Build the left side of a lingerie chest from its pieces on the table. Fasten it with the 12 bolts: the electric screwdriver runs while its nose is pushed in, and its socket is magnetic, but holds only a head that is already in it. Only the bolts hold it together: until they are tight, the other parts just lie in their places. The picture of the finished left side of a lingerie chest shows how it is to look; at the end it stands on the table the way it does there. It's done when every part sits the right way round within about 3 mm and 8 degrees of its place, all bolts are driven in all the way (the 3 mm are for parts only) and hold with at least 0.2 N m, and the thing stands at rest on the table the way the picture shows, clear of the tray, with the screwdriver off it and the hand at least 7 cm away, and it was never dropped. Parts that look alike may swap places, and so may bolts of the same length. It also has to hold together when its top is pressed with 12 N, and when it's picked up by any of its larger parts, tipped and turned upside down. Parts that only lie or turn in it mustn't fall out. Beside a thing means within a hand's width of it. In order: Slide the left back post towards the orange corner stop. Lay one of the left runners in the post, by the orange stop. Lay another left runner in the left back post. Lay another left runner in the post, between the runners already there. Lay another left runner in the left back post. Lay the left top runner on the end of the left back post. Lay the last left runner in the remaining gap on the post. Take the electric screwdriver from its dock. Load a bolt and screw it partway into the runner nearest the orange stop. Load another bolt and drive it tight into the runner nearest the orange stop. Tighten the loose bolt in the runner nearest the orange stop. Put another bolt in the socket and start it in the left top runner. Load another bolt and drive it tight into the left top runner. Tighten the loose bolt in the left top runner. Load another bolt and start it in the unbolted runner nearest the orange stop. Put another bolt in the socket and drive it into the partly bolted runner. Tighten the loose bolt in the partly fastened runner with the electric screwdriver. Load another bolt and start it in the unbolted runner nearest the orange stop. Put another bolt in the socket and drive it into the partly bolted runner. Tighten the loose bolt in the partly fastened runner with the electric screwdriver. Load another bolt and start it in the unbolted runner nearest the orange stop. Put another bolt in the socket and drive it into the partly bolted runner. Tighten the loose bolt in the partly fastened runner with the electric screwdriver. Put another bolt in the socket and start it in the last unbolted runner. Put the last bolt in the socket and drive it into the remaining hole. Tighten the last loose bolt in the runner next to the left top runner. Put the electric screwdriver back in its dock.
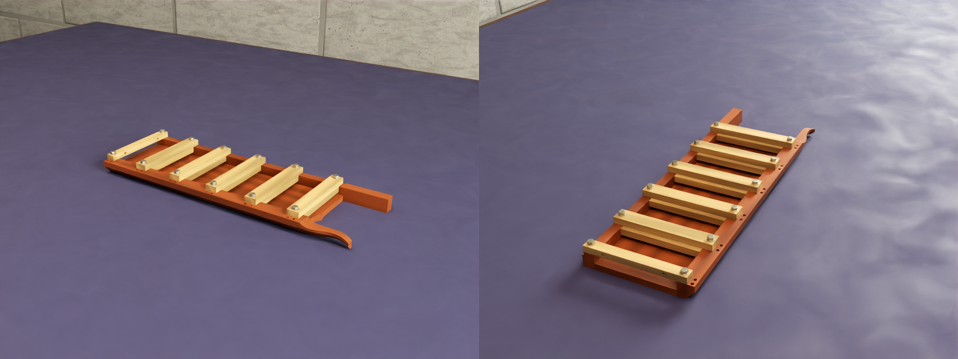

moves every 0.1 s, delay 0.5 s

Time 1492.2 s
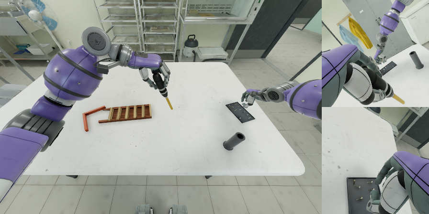C550 R625620355497600503528498596006t518531606i518562608m506543574r490540566e616537264 L500565332539592501409539489022t516475624i525438625m506439626r490457556e416567284 E500550

R503513499
R501506500 Lm499512494
hold
hold
Lm500511495
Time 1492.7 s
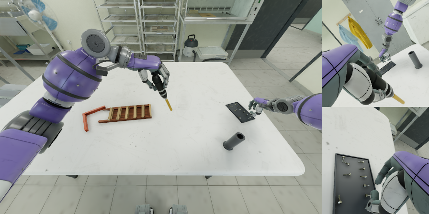C550 R634630349500600503527497596007t518531606i518562608m506543574r490540566e617540263 L499565332539592501409539489022t516475624i524438625m506439626r490457556e415567284 E500550

hold
hold
hold
hold
hold
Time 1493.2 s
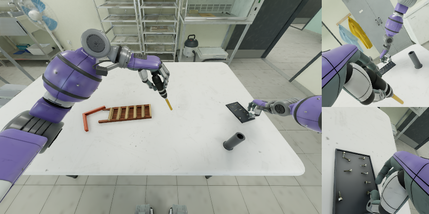C550 R634632349501600503527497596007t518531606i518562608m506543574r490540566e616542264 L499565332539592501408539490022t516476625i524438625m505439625r490457556e415567284 E500550

hold
Lt501478494
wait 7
R500501500
R501505501
R502509502501499500500
R502510502
R502510501
R500508501500499500500
R500506501
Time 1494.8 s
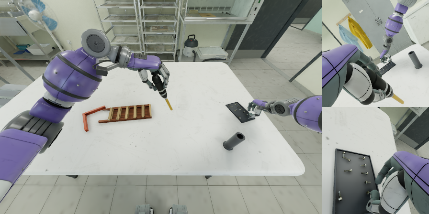C550 R634633349501600503527497596007t518531606i518562608m506543574r490540566e615542264 L499565332539592501409539490022t516476625i524438625m506439625r490457556e416567284 E500550

R500504500
R500504500
R500504500
R500504500
Rt500501500
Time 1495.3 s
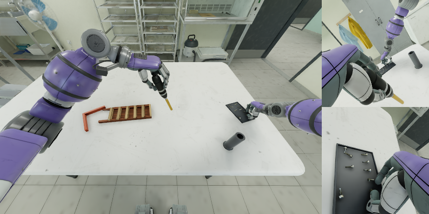C550 R635637350501600504526496597007t518531606i518562608m506543574r490540566e614547266 L499565332539592501408539489022t516476625i524438625m506439625r490457556e415567284 E500550

hold
R500503500
Rt499500501i499500501 Lt500477494
hold
Rt499500502
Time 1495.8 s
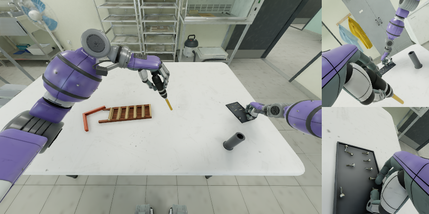C550 R635638350501600504526496597006t518532605i518562607m506543574r490540566e613548266 L499565332539592501409539490022t516476625i524438625m506439625r490457556e416567284 E500550

Rt500499502 Lt502478493
hold
Ri500501501
hold
Lt502478494
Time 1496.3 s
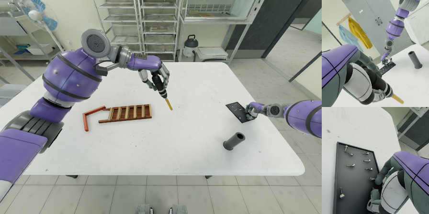C550 R635638350501600505526495597005t517532606i518561607m506543574r490540566e613548266 L499565332539592501409539490022t514475625i524438625m506439626r490457556e416567284 E500550

Rt500502501i500497501
Rt500504500i500495500
hold
R500504499t500503500i501495500
Ri500495500
Rt500501501
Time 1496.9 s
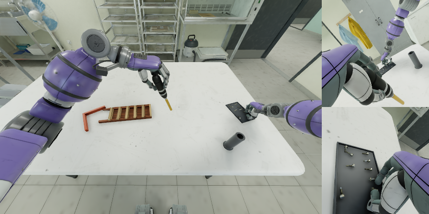C550 R635638350501600504526496597005t517533606i518561608m506543574r490540566e613548266 L499565332539592501409539490022t515475624i524438625m506439626r490457556e416567284 E500550

Rt500502500i500496500
Rt500502501
Rt500503501
R500501499t500499500i500500501
R501499499t500501499i500498499m500500499r500500499
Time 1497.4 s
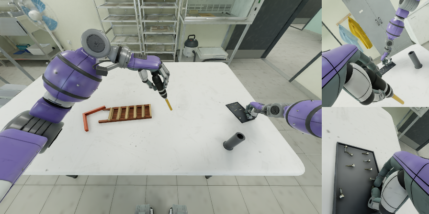C550 R635638350501600504526496597000t517537606i519554607m506543574r490540566e613548266 L499565332539592501409539490022t515475624i524438625m506439626r490457556e416567284 E500550

R501496499t501502498i501496498m500500497r500500497
R500493500t501504498i501496498
R500491500i501496498m500500497r500500497 Lt503478494
R500492499t500505498i500496498m500500497r500500497
R501494499m500500497
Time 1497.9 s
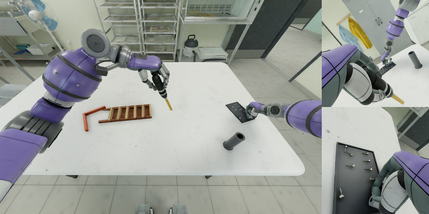C550 R635638350501600504526496597000t517539606i519553608m506543574r490540566e613548266 L499566332539592501409539490022t515475624i524438625m506439626r490457556e416567284 E500550

Rm500500497r500500497 Li498510497
Ri501495497m500500497r500500497
Rm500500497
Rm500500497r500501497 Lt501478494
Rt501504498i501496498m500500497
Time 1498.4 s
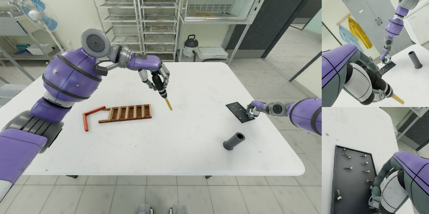C550 R635635350501600504526496597000t518539606i519552608m506543570r490541562e614545265 L499565332539592501409539490022t516476624i524438625m506439626r490457556e416567284 E500550

Rt501503498i501497498m500501498
Rt500502499m500501500r500501500
Ri500498499m500501502r500501502
Rm500500503r500500503
Rt500501499
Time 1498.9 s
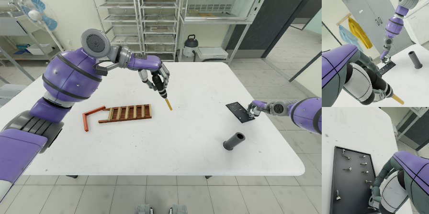C550 R635634350501600504526496597000t518539606i519552608m507544565r490541557e615545265 L499565332539592501409539490022t516476624i524438625m506439626r490457556e416567284 E500550

Rm500499502r500499502
Ri500499499m500500502r500499502
Rm500500502
Rm500500502
Rt500501500r500500501 Lt502477494
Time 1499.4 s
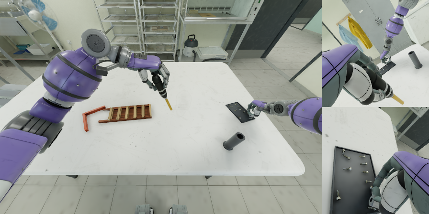C550 R635634350501600504526496597000t518539606i519552608m507544566r490542559e615545265 L499565332539592501409539490022t515476624i524438625m506439626r490457556e416567284 E500550

hold
hold
Rm500500501
hold
hold
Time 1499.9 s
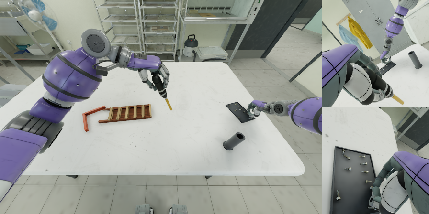C550 R635634350501600504526496597000t518539606i519552608m507544569r490541561e615545265 L499565332539592501408539490022t515476624i524438625m506439626r490457556e416567284 E500550

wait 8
Rr500500501
hold
hold
hold
hold
hold
hold
hold
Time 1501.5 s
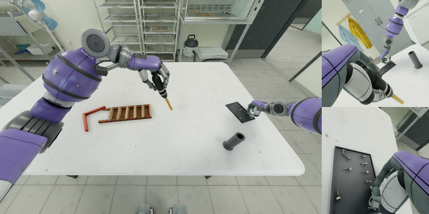C550 R635634350501600504526496597000t518539606i519552608m507543570r490541562e615545265 L499565332539592501408539490022t515476625i524438625m506439626r490457556e416567284 E500550

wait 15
R499496500
R497488500502499501500e504489496
R490479501504497502500 Lt503477493
R479475502506495504500
R468475503508494506500
R461477503508494508500
R456480501507493509500 Lt502478493
R453484499506493509500
R451487496506494510500
R450489494506494510500 Lt501478494
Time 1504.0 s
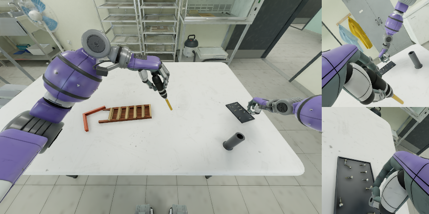C550 R629626351497599510521491597000t518539606i519552608m507543570r490541563e618539260 L499566332539592501409539489022t516475625i524438625m506439626r490457556e415567284 E500550

R450491492505494511500 L500499500501500500500
R448491493504494511500
R449491492504494511500
R450494491504495512500
R450496490504495513500i500499500
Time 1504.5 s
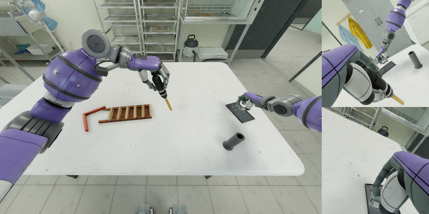C550 R606617351480596521513481597000t518539606i519552608m507543570r490541563e621538253 L499566332539592501409539490022t516475624i524438625m506439626r490457556e416567284 E500550

R450497490503495513500
R452497490503495513500
R453498489503495514500t500501499
R453499487503495514500
R453498486503496514500
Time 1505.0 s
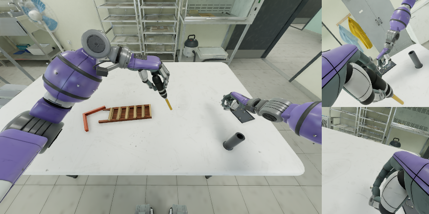C550 R579612347460588525507476597000t518539606i519552608m507543570r490541563e622545249 L499566332539592502408539490022t516476625i524438625m506439626r490457556e415567284 E500550

R453498486503496515500
R455499487502496516500
R456500488502497516500
R457500488502497516500
R460501488503497516500
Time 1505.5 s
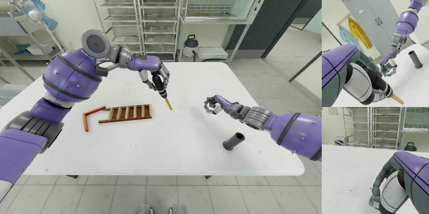C550 R553611341438575525505472596000t518539606i519552608m507543570r490541563e618558246 L499566332539592502408539490022t516476625i524438625m506439626r490457556e415567284 E500550

R464500490502497515500
R469501493502498513500
R476500498501499511500 Lm500511495
R482500500501499508500
R485498501
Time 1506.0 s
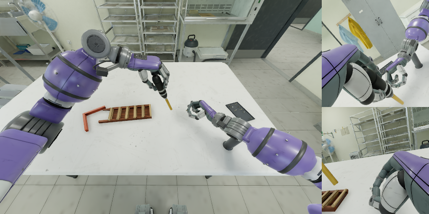C550 R529609335419554523507470595000t517539606i519552608m507543570r490541563e609576242 L499566332539592502408539490022t516476625i524438625m506439626r490457556e415567284 E500550

R489498502t500501500i500498499
R494499501
R498500500
hold
hold
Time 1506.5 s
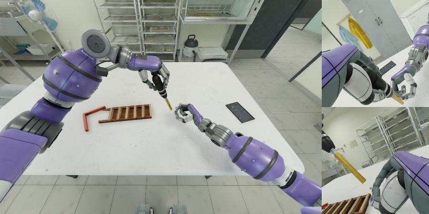C550 R516608333409536522510469595000t517539606i519552608m507543570r490541563e600586242 L499566332539592502408539490022t516476625i524438625m506439626r490457556e415567284 E500550

hold
hold
hold
hold
Rt500502499
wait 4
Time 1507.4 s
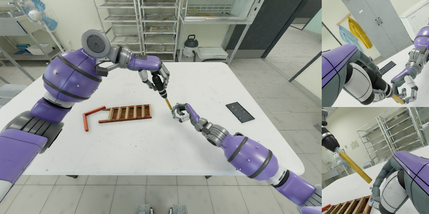C550 R513608333409536522510469595000t517539606i519551608m507543570r490541563e599587242 L499566332539592502408539490022t516476625i524438625m506439626r490457556e415567284 E500550

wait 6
R500500502500500503500
R500499505500499508500
R500498506500499508500
R500497505 Li498510496
hold
R499499501
